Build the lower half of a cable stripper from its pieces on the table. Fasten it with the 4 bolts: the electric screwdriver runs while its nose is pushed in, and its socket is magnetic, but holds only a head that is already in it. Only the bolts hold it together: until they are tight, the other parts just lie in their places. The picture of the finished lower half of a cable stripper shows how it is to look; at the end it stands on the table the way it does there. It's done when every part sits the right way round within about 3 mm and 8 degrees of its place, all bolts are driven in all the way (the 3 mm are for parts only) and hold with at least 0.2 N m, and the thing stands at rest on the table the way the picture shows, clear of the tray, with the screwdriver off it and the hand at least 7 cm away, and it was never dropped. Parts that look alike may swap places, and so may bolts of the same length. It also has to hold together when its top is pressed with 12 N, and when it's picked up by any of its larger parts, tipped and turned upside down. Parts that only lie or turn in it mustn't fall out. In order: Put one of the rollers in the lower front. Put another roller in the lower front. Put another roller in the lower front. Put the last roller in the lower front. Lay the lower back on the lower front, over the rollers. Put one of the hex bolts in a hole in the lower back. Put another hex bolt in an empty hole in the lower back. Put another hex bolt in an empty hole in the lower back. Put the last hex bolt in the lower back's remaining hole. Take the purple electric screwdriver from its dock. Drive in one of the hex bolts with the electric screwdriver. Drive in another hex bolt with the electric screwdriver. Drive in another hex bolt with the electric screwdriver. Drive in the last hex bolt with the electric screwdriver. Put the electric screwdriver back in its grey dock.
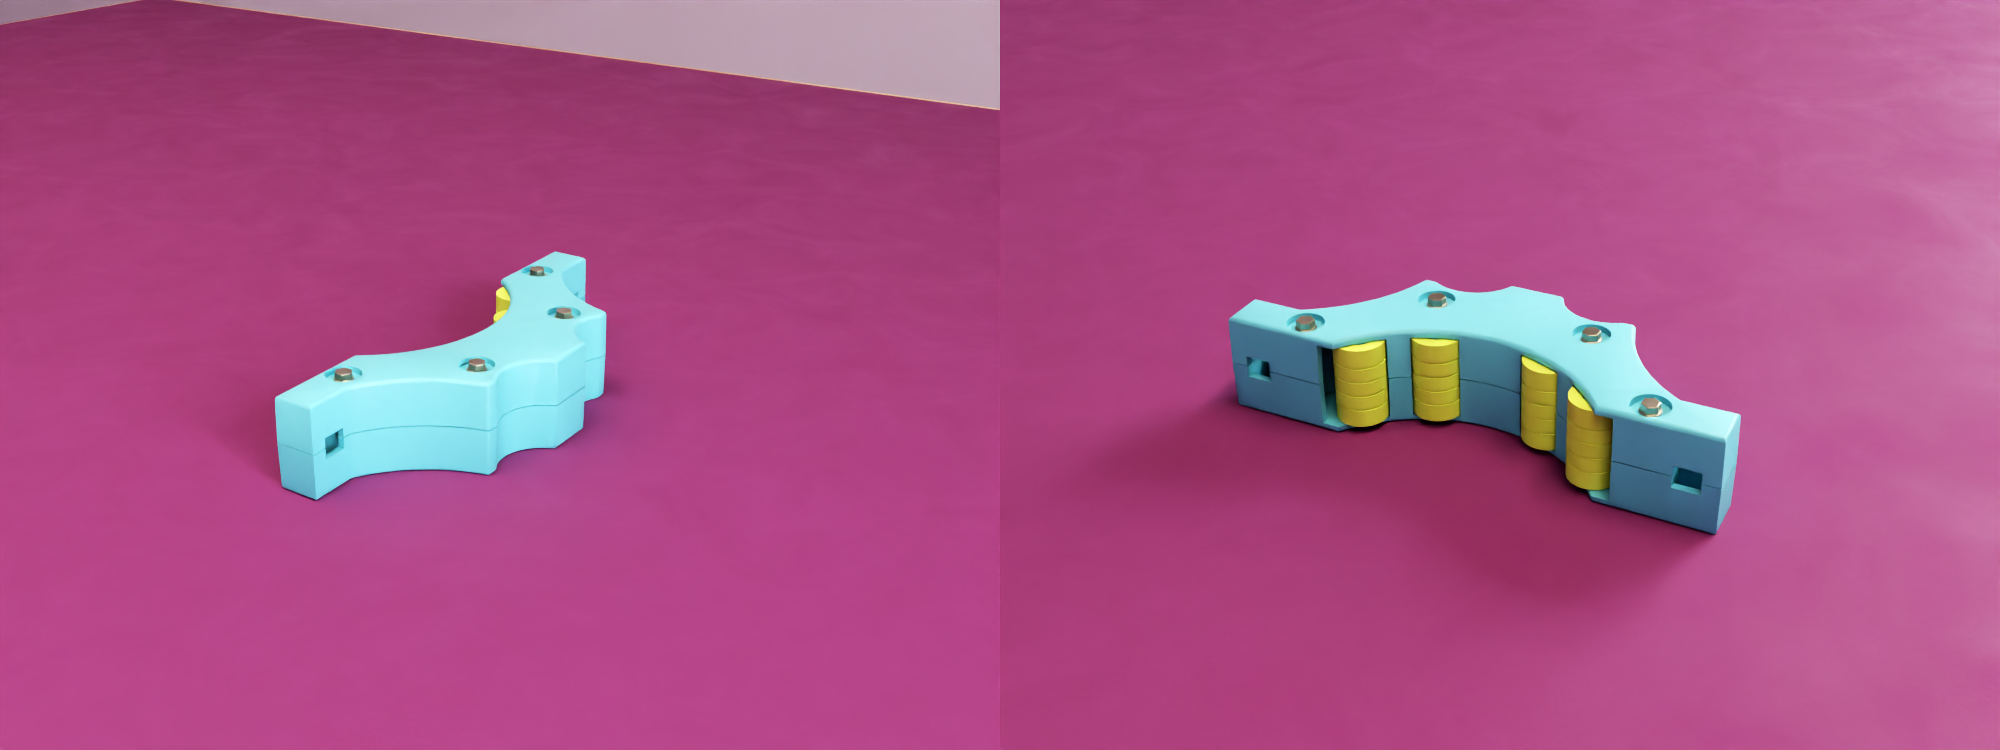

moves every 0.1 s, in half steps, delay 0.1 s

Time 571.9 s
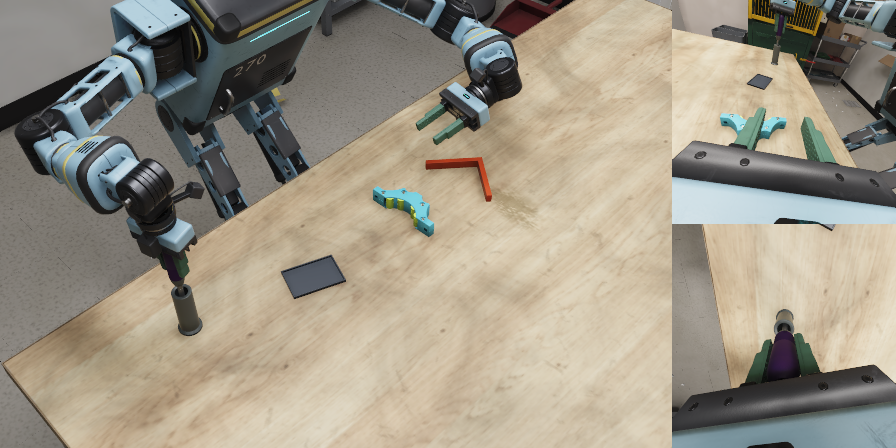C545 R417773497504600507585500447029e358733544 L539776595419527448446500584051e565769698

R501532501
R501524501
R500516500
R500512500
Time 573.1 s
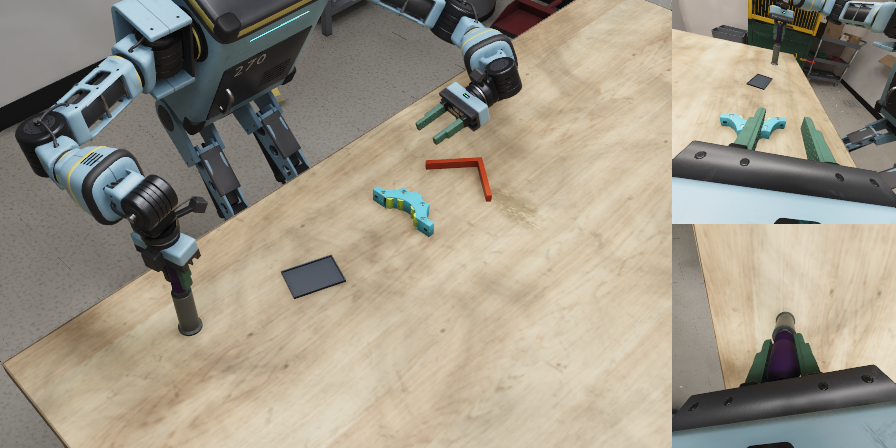C545 R417781497504600508585501447029e358735544 L539776595419527448446500584051e565769698

hold
hold
hold
hold
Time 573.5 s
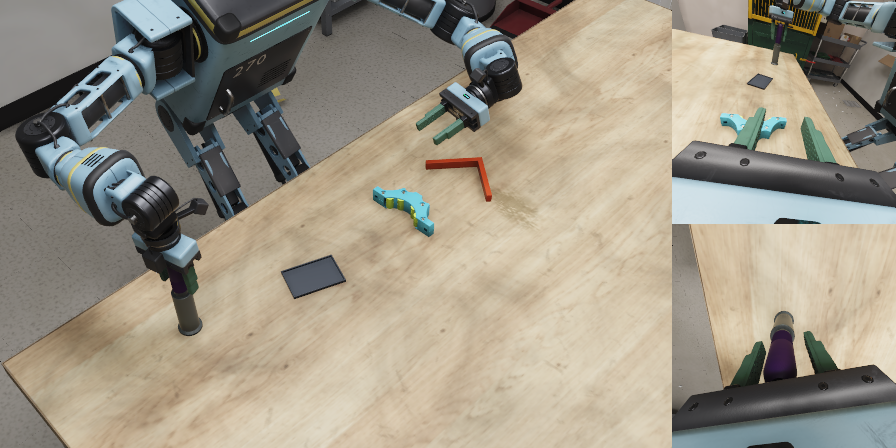C545 R417781497504600507585500447054e358735544 L539776595419527448446500584051e565769698

hold
R500494500
R500486500
R500472500
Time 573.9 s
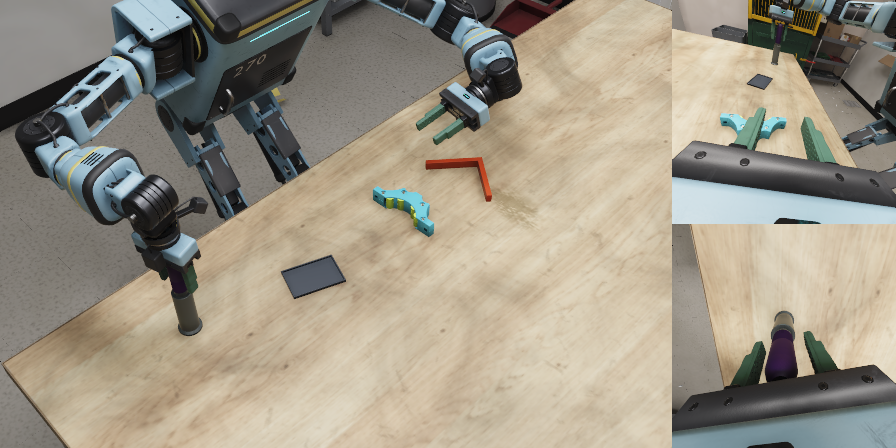C545 R417780497504600507585500447054e358734544 L539776595419527448446500584051e565769698

R501458499
R500444500e507482496
R499432501
R497430503
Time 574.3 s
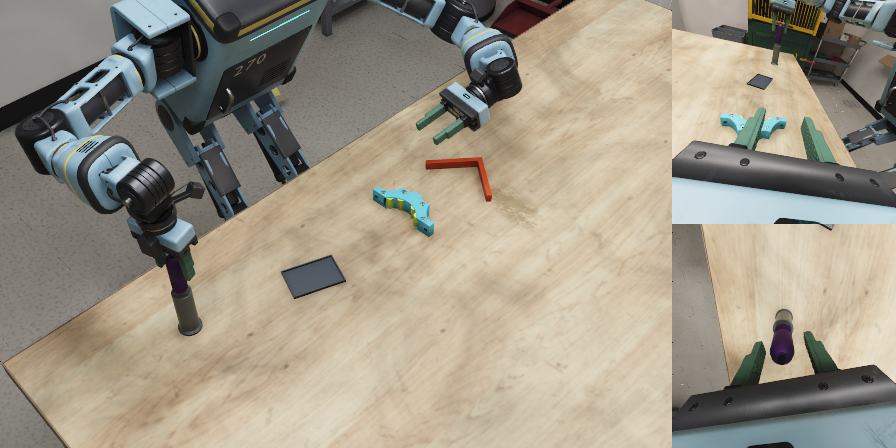C545 R417768497504600507585500447054e359731543 L539776595419527448446500584051e565769698

R499440501
R500454500
R501468499
R501482499
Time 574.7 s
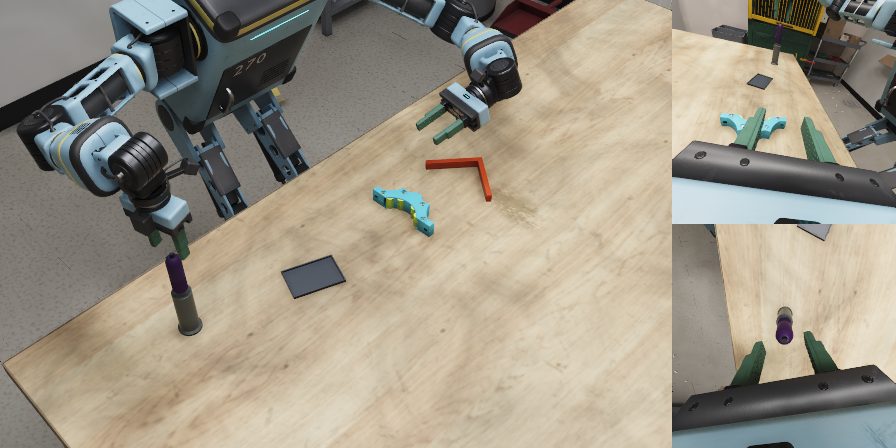C545 R417758497504600507585500447054e361729542 L539776595419527448446500584051e565769698

R500492500
hold
hold
hold
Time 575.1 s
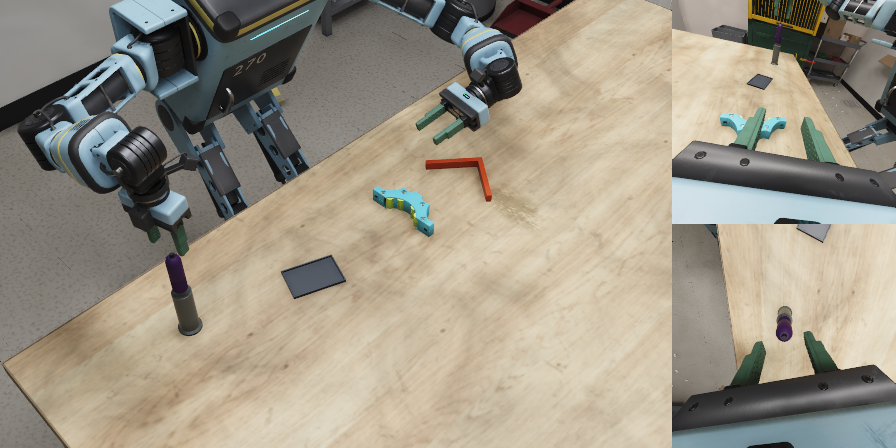C545 R417756497504600507585500447054e362729542 L539776595419527448446500584051e565769698

hold
hold
hold
hold
